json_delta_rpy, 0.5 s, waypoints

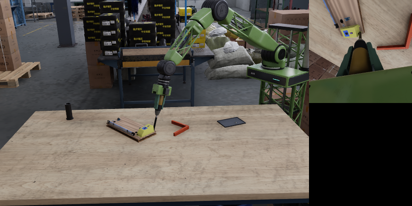R 1096 25 149, 32 9 -94, -93 -17 -33, 34. Base. Camera 2016 1425 845, -50 -78 -37, -83 55 -3

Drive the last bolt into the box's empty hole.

{"arm": {"position": {"x": -10.1, "y": -0.8, "z": 4.9}, "rotation": {"roll": 0.1, "pitch": -2.6, "yaw": 0.0}, "grip": 0.23}}
